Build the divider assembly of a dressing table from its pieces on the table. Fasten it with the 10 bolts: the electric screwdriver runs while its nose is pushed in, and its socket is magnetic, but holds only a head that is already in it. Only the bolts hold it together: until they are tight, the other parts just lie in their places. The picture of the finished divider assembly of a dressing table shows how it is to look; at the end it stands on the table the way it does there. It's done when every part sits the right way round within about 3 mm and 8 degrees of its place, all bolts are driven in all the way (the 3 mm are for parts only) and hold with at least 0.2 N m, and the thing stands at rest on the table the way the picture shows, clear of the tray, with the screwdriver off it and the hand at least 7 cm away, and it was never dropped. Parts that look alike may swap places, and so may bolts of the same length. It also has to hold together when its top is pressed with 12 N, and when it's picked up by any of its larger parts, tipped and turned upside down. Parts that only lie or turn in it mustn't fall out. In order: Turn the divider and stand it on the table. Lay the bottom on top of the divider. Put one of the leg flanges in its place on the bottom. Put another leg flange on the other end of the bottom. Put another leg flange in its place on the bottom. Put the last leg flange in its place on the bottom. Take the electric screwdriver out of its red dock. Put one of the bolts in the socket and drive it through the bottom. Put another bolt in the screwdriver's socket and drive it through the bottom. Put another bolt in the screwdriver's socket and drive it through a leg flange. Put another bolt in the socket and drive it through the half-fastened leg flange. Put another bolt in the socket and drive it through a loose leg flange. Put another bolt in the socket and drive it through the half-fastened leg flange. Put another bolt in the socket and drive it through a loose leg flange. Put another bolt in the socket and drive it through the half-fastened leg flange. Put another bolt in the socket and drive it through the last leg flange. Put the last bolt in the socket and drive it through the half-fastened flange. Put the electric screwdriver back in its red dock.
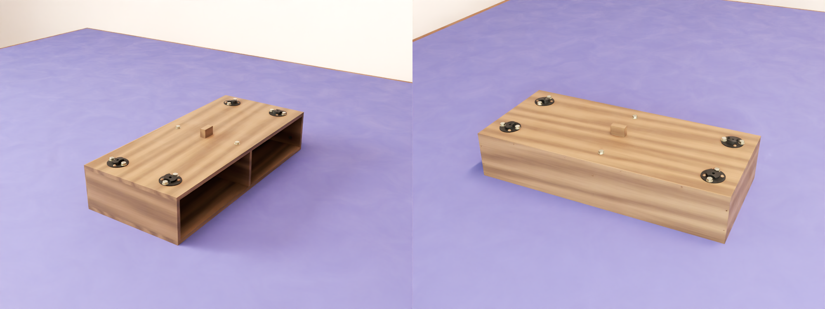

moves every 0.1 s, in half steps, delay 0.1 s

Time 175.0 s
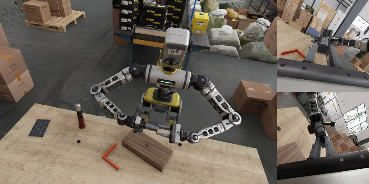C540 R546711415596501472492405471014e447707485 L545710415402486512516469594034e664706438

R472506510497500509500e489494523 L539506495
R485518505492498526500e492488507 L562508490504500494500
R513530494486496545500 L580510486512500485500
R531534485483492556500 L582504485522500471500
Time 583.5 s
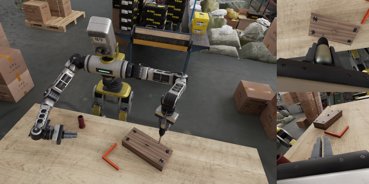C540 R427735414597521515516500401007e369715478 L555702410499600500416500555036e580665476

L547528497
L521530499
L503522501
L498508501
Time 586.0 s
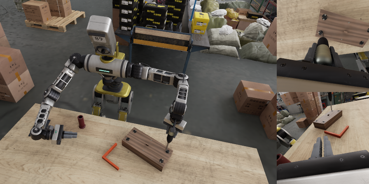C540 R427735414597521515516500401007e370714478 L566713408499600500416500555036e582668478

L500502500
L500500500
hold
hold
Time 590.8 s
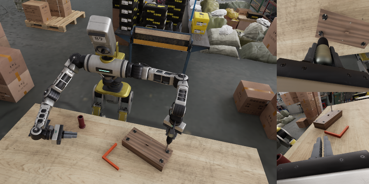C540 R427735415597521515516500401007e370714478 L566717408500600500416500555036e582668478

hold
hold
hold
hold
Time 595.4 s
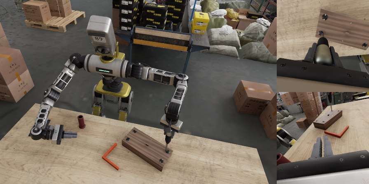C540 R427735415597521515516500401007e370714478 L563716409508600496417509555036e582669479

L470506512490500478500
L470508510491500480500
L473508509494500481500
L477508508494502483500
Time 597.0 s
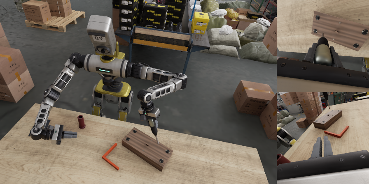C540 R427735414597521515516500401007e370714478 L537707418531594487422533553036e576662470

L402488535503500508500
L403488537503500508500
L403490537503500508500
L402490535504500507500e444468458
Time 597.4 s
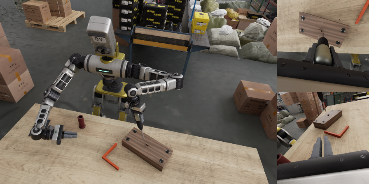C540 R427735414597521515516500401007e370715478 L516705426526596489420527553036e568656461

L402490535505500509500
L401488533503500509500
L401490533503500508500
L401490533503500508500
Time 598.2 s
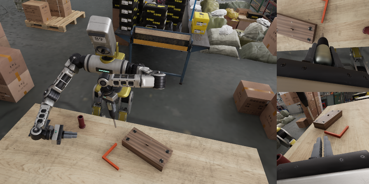C540 R427735414597521515516500401007e370714478 L474701441515599494418516555036e538645445

L404490534503500508500
L404488534503500508500
L404488534503500508500e416486501
L403490533503500509500
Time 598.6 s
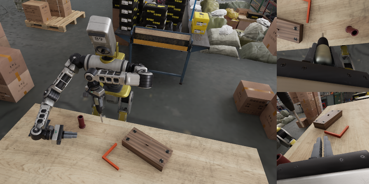C540 R427735414597521515516500401007e370714478 L453699448510599496417510555036e519642442

L403490533503500509500
L406490534503500508500
L410492533503500508500
L419498529503500508500
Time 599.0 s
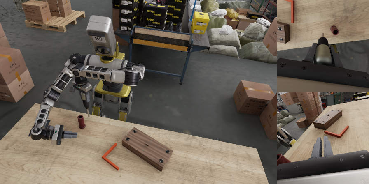C540 R427735414597521515516500401007e370714478 L432698455504600499417504555036e501641444

L441508520502500506500
L469520508
L490520501
hold
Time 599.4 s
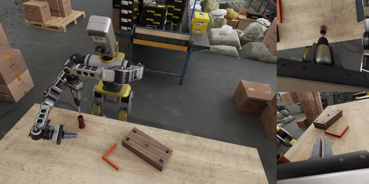C540 R427735415597521515516500401007e370714478 L419700460500600500416500555036e489643446

L502500499
L502498499
hold
hold
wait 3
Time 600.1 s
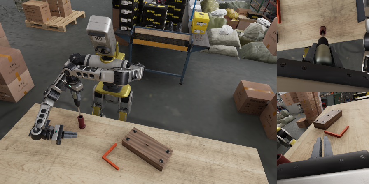C540 R427735414597521515516500401007e370714478 L419701460500600500416500555036e489644446

L500500500
L500516500
L499536498
L497552499
L498560501
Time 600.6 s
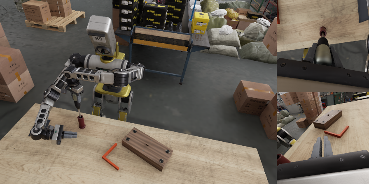C540 R427735414597521515516500401007e370714478 L419707460500600500416500555036e489645445

L500564500
L502564499
L501554502
L501538502
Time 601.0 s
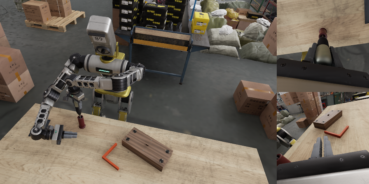C540 R427735414597521515516500401007e370714478 L419721459500600500416500555036e487652443

L500520500
hold
hold
hold
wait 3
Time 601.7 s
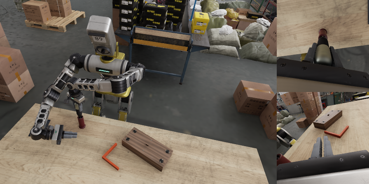C540 R427735414597521515516500401007e370714478 L419725460500600500416500555036e487655443

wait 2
L501500502
L501508502
L500514500
L500514500
L500512500
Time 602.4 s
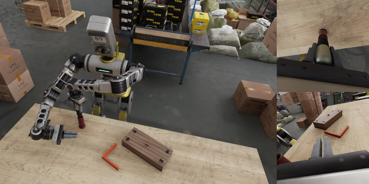C540 R427735414597521515516500401007e370714478 L419728460500600500416500555036e486656443

L500512500
L500508500
hold
hold
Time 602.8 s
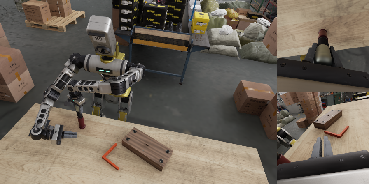C540 R427735415597521515516500401007e370714478 L419730460500600500416500555036e486657442

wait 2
L500502500499500503516
hold
L500502500500500500500
L500500500
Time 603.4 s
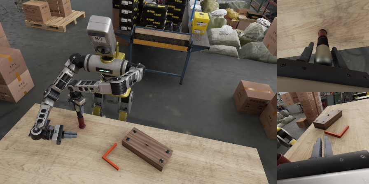C540 R427735414597521515516500401007e370714478 L419730460499600500416499555052e486657442

hold
hold
L500496500
L500482500
L500462500
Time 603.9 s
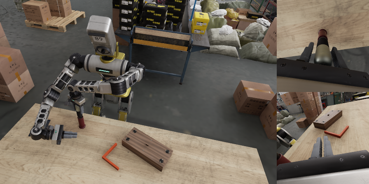C540 R427735414597521515516500401007e370714478 L419729460500600500416500555052e486657442

L500440500
L500424500
L500422500
L500430500
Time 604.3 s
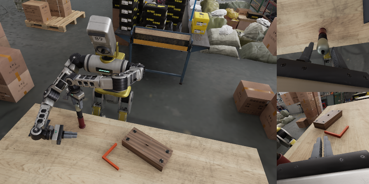C540 R427735415597521515516500401007e370714478 L419716460499600500416500555052e488651443

L500446500
L500462500
L500482500
hold
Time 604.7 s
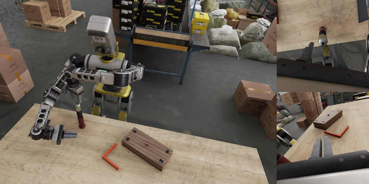C540 R427735415597521515516500401007e370714478 L419705460499600500416500555052e489646445

L500500500
hold
hold
hold
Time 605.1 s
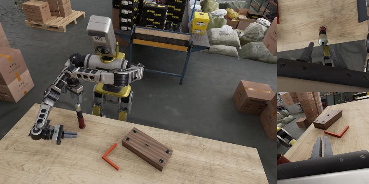C540 R427735415597521515516500401007e370714478 L419705460500600500416500555052e489646445

hold
hold
hold
hold
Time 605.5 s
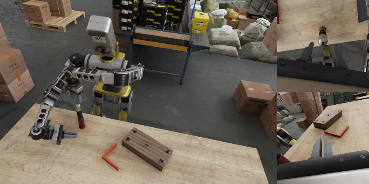C540 R427735415597521515516500401007e370714478 L419705460500600500416500555052e489646445

done
